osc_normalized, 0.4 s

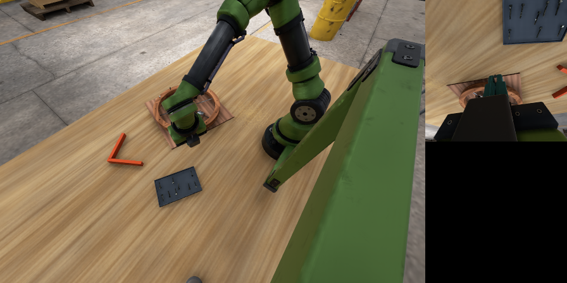R 254 262 101, 17 -18 -97, 41 91 -10, 6. Camera 23 444 534, 34 -44 -83, -79 -61 0

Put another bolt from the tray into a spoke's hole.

[0.123, -0.259, 0.000, 0.152, 0.407, 0.076, 0.90]
